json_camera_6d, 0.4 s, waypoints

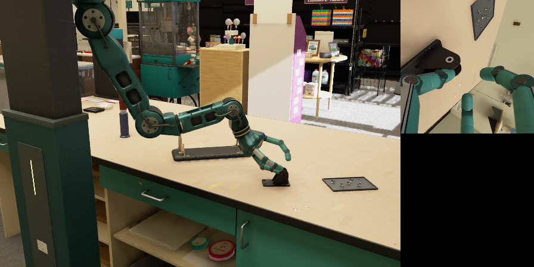R 259 101 1295, 76 60 -26, 23 -62 -75, 43, tips 0 -30 153, 26 15 152, -26 15 153. Base. Camera 543, -1 -96 -28
{"arm": {"position": [0.259, 0.101, 1.295], "rotation": [0.611, -0.512, 0.604, 0.226, -0.618, -0.753], "gripper": 0.043, "thumb": [0.000, -0.030, 0.153], "index": [0.026, 0.015, 0.152], "middle": [-0.026, 0.015, 0.153]}, "base": [0.000, 0.000, 0.000]}

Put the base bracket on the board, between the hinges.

{"arm": {"position": [0.257, 0.101, 1.299], "rotation": [0.224, -0.298, 0.928, 0.417, -0.832, -0.367], "gripper": 0.044, "thumb": [0.000, -0.030, 0.153], "index": [0.025, 0.015, 0.152], "middle": [-0.027, 0.016, 0.153]}, "base": [0.000, 0.000, 0.000]}
